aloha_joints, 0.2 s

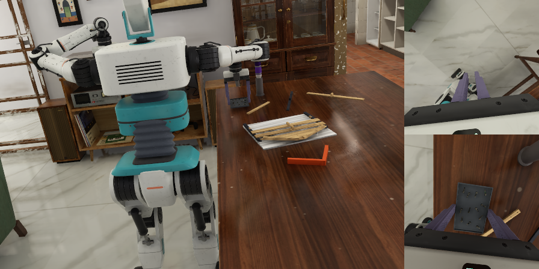R joints 80 48 -89 72 -95 82 24, 550 -354 32, 0 -1 -100, 1 -100 1, 96. L joints 104 56 -77 116 -72 108 -62, 377 240 265, 0 0 -100, 82 -58 0, 20. Torso joints 310. Base. Camera -1437 -325 663, 92 9 -37, 4 -99 -13
[1.809, 0.970, -1.343, 2.016, -1.253, 1.888, -1.074, 0.15, 1.393, 0.830, -1.549, 1.252, -1.655, 1.430, 0.422, 0.75, 0.310, 0.000, 0.000, 0.000]

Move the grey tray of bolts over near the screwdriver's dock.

[1.809, 0.973, -1.342, 2.019, -1.252, 1.887, -1.074, 0.15, 1.380, 0.827, -1.551, 1.249, -1.663, 1.414, 0.422, 0.67, 0.311, 0.000, 0.000, 0.000]
